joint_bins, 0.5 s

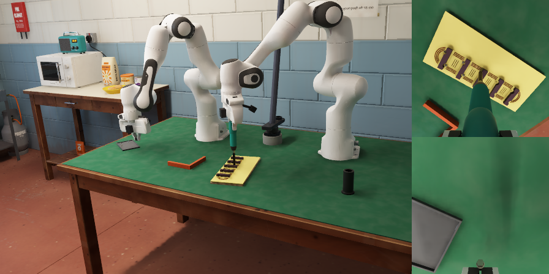R joints -4 14 -29 153 27 21 -55, 375 -604 66, -2 7 -100, 7 100 6, 2. L joints 19 2 26 136 -1 41 1, 410 4 207, 0 -1 -100, 71 70 0, 34. Camera 1935 900 729, -79 -54 -30, -54 84 -7

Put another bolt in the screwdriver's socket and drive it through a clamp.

150 104 139 147 143 166 199 1 128 128 128 128 128 128 128 3
